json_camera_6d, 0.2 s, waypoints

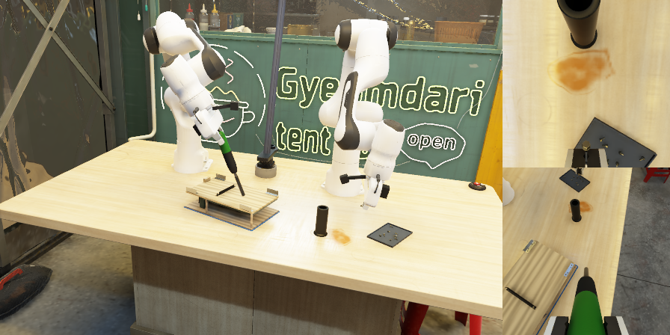R -93 -91 1348, 53 81 24, -6 33 -94, 30. L 380 123 1419, -21 91 35, 24 -30 92, 2. Camera 717, 3 -94 -34
{"right": {"position": [-0.093, -0.091, 1.348], "rotation": [0.842, -0.489, -0.226, -0.064, 0.325, -0.943], "gripper": 0.030}, "left": {"position": [0.380, 0.123, 1.419], "rotation": [-0.949, -0.277, 0.153, 0.238, -0.303, 0.923], "gripper": 0.002}}

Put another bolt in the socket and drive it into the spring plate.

{"right": {"position": [-0.075, -0.083, 1.323], "rotation": [0.812, -0.517, -0.272, -0.107, 0.326, -0.939], "gripper": 0.000}, "left": {"position": [0.336, 0.102, 1.403], "rotation": [-0.930, -0.354, 0.103, 0.217, -0.298, 0.929], "gripper": 0.000}}
